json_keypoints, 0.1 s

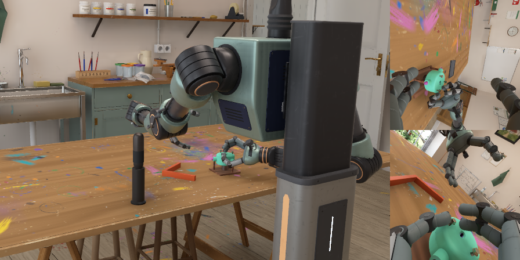R 515 -194 83, 82 56 -3, 42 -58 69, 9, tips 0 -14 130, 12 13 131, -12 13 131. L 617 -118 154, -10 -93 -35, -1 -35 94, 110, tips 0 64 146, 12 -63 147, -12 -63 147. Base. Camera -908 937 553, 80 -56 -21, -57 -82 3
{"right": {"points": [415.9, -261.8, 87.3, 508.6, -185.4, 73.2, 521.1, -202.6, 93.7], "thumb": [0.0, -13.8, 129.6], "index": [11.5, 12.9, 130.7], "middle": [-11.5, 12.6, 131.0]}, "left": {"points": [628.7, -6.5, 196.0, 616.5, -141.1, 214.6, 617.8, -95.4, 93.0], "thumb": [0.0, 64.4, 145.6], "index": [11.5, -62.8, 146.8], "middle": [-11.5, -62.6, 147.2]}, "base": [0.0, 0.0, 0.000]}

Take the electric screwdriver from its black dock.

{"right": {"points": [416.2, -261.2, 89.2, 508.2, -184.0, 74.1, 522.0, -202.8, 96.6], "thumb": [0.0, -15.1, 129.7], "index": [11.5, 14.8, 130.7], "middle": [-11.5, 14.5, 131.0]}, "left": {"points": [628.7, -6.3, 196.1, 616.5, -141.0, 214.7, 617.9, -95.2, 93.1], "thumb": [0.0, 64.3, 145.7], "index": [11.5, -63.1, 146.8], "middle": [-11.5, -62.9, 147.2]}}
